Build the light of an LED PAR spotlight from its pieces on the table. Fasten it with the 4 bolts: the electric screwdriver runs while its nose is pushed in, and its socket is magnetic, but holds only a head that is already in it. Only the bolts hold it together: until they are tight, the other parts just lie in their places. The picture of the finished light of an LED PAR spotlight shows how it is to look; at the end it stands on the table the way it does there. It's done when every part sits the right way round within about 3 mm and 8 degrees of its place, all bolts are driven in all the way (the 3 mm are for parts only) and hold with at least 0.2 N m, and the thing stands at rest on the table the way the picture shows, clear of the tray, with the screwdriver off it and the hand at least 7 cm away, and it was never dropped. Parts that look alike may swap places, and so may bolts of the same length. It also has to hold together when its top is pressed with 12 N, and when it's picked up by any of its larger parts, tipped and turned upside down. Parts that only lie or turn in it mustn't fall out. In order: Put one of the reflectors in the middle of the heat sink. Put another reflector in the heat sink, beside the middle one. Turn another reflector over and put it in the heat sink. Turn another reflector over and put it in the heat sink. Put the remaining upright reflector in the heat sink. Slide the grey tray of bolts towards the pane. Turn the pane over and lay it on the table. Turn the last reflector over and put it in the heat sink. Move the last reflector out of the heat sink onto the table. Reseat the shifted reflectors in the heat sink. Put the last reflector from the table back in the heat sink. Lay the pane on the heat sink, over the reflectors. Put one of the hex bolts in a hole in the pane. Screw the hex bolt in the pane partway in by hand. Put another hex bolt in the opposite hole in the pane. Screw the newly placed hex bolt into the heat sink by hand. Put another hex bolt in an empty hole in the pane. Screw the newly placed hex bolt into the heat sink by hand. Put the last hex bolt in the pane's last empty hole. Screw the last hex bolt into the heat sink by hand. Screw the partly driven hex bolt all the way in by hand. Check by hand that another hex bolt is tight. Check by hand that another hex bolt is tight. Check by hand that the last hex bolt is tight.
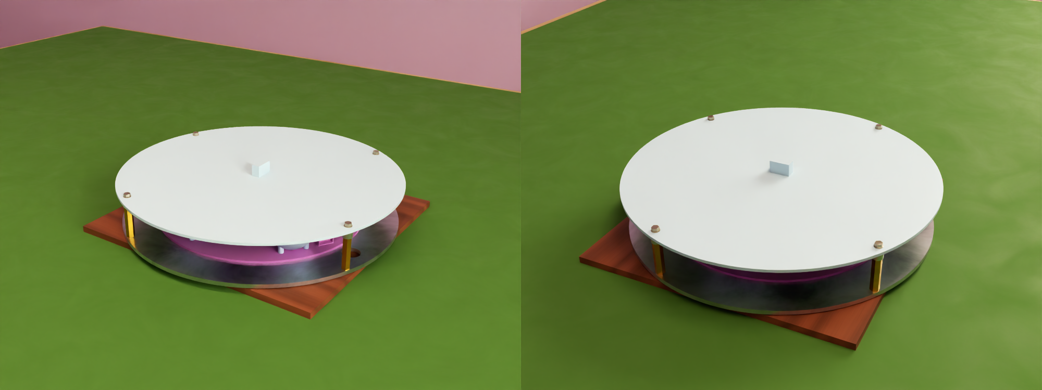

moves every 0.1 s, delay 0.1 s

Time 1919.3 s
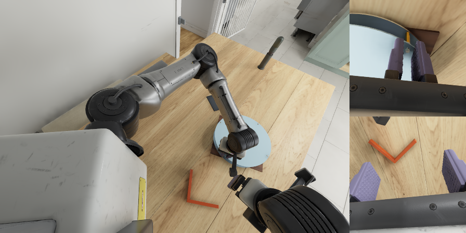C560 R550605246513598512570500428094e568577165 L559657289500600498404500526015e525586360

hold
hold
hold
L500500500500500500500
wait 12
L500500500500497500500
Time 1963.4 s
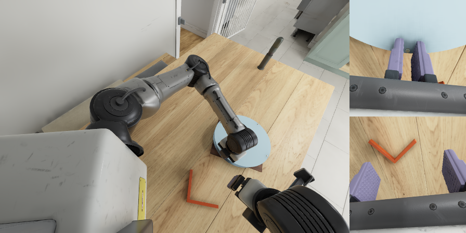C560 R550605246513598512570500428094e568577165 L560658290500600501569500427015e519600360

L500500500500443500500
L500500500500454500500
L500501500500475500500
hold
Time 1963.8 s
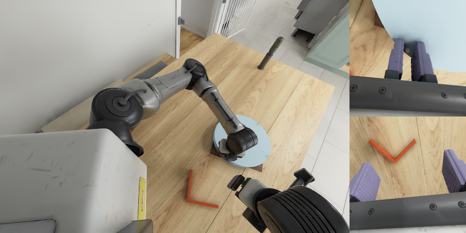C560 R550605246513598512570500428094e568577165 L559658290500600501599500490015e518603359

L500500500
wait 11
L500500500500500500484
hold
hold
hold
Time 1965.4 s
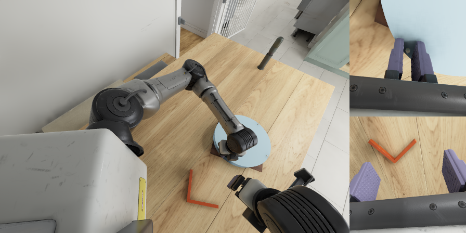C560 R550605246513598512570500428094e568577165 L559658290500600501600500492015e518603359

hold
hold
hold
L500500500500516500500
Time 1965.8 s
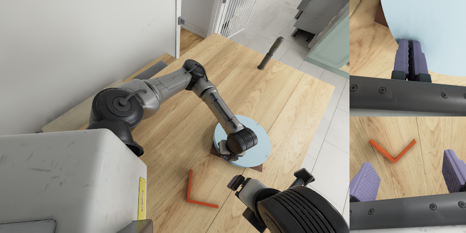C560 R550605246513598512570500428094e568577165 L559658290500600501600500492004e518603359

L500500500500538500500e504491501
L500500500500552500500
L499500500500555500500
L499500500500556500500
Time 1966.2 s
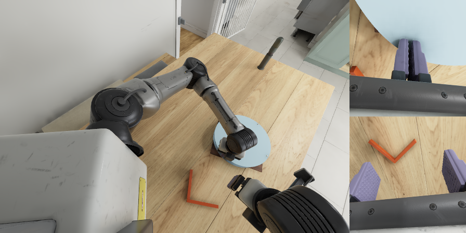C560 R550605246513598512570500428094e568577164 L560658290501600501581500441004e519599360

L499500500500556500500e505489501
L499500500500556501500
L499500500500556501500
L499500500500556500500
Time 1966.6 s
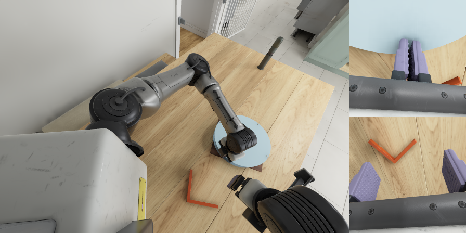C560 R550605246513598512570500428094e568577165 L560658289501600500514500401004e521595360

L499500499500556500500e505489499
L499500499500556500500
L499500500500556501500
L499500500500556500500
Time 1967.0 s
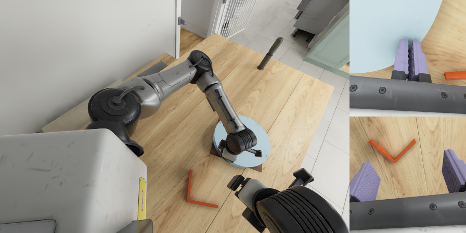C560 R550605246513598512570500428094e568577164 L560659289501600498438500421004e523592360

L499500500500556500500
L499500500500556500500e507489499
L499500500501556500500
L499500500500557500500
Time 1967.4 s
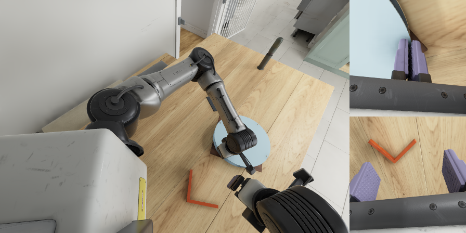C560 R550604246513598512570500428094e568577165 L559658289500600498401500490004e525587360

L499500499500557500500
L499500499500557500500e505490497
L500500500500556500500
L500500500500556500500
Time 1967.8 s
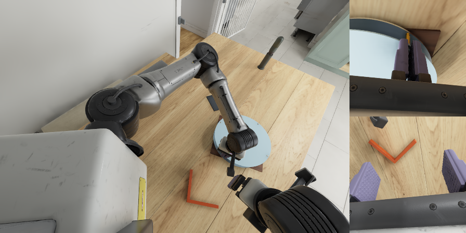C560 R550605246513598512570500428094e568577164 L559658289499600498424501565004e527584359

L500500500500556500500
L500500500500556500500
L500500500500556500500e506489497
L500500499500556500500
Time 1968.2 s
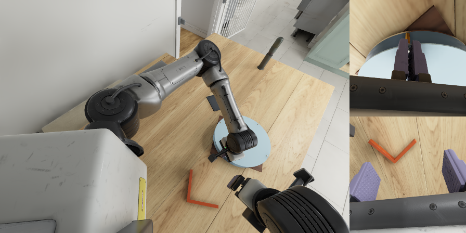C560 R550605246513598512570500428094e568577164 L559659289498600499494501600004e528581358

L500500499500556500514
L500500499500540500511
L500500499500518500500
hold
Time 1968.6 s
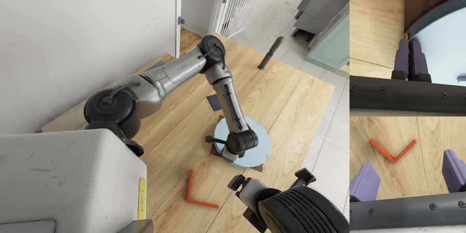C560 R550604246513598512570500428094e568576165 L559658290499600500556501583010e530577357

hold
L500500501500484500500
L500500501500462500500
L500500500500448500500e496506502
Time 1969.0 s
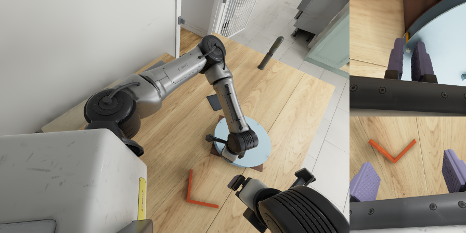C560 R550604246513598512570500428094e568576165 L559658290498600500544501590015e529579358

L500500500500444500500
L500500500500444500500
L499501501500444500500
L500500500500444500500e497508502
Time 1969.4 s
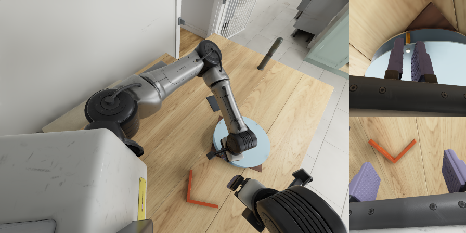C560 R550606246513598512570500428094e568577164 L558659289498600499467501594015e527584359

L501500500500444500500
L500499499500444500500
L499499500500443500500
L499501500500443500500e496508501
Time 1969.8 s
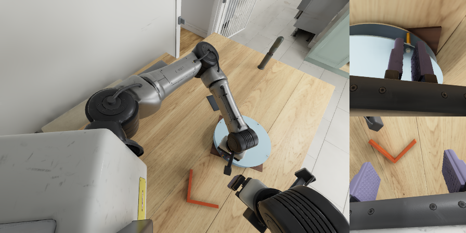C560 R550604246513598512570500428094e568576165 L559658289499600498409500541015e525586360

L500501500500444500500
L501500500500444500500
L500500500500444500500
L500500500500444500500e497507500
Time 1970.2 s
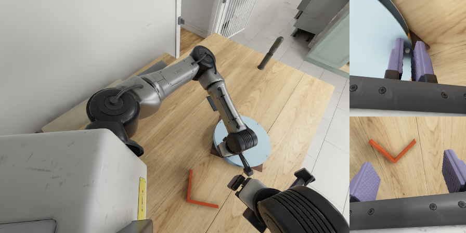C560 R550605246513598512570500428094e568577165 L559658289501600498407500463015e524590360

L500500500500444500500
L501500500500444500500
L500500500500444500500
L500500500500444500500e496508500
